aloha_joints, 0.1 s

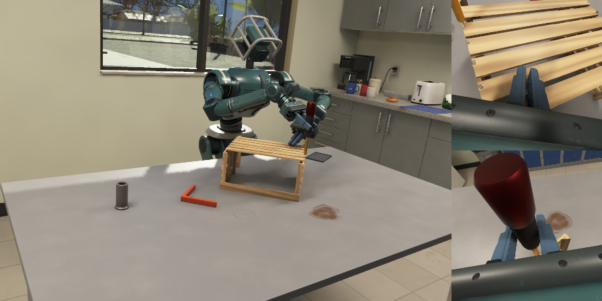R joints 75 32 -51 73 -131 56 20, 736 -213 280, 85 21 -49, 23 -97 -3, 29. L joints 88 4 -93 56 -56 38 -43, 598 -163 170, 19 -80 -56, -97 -22 -1, 5. Torso joints 308. Base. Camera 1801 -1319 589, -79 54 -28, 54 84 8
[1.529, 0.065, -1.629, 0.974, -0.974, 0.656, -0.750, 0.05, 1.307, 0.567, -0.889, 1.272, -2.282, 0.982, 0.351, 0.26, 0.308, 0.000, 0.000, 0.000]

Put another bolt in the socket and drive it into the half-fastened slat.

[1.528, 0.063, -1.631, 0.972, -0.975, 0.657, -0.750, 0.07, 1.310, 0.564, -0.888, 1.260, -2.278, 0.977, 0.343, 0.00, 0.308, 0.000, 0.000, 0.000]
